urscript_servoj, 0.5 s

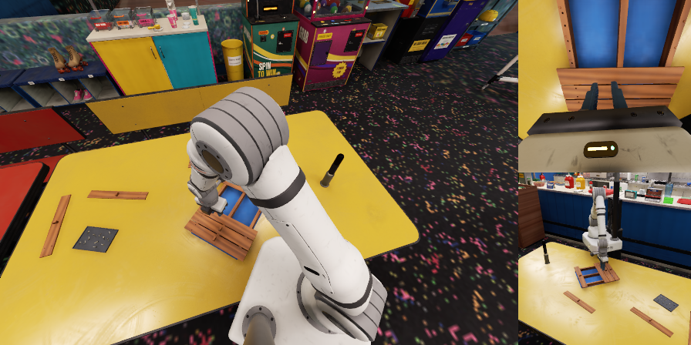R joints -75 37 117 0 27 -105, 183 451 93, 0 0 -100, 0 -100 0, 24. Torso joints 525. Base. Head 22 55. Camera -10 177 785, 53 22 -82, 38 -92 0
servoj([-1.3032, 0.6464, 2.0362, -0.0044, 0.4649, -1.8359])
rq_move(200)
set_torso([0.525])
set_base([0.000, 0.000, 0.0000])
set_head([0.3908, 0.9588])

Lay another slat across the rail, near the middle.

servoj([-1.1685, 0.7707, 1.6926, -0.0059, 0.6786, -2.1279])
set_base([0.000, 0.000, 0.0001])
set_head([0.3898, 0.9583])
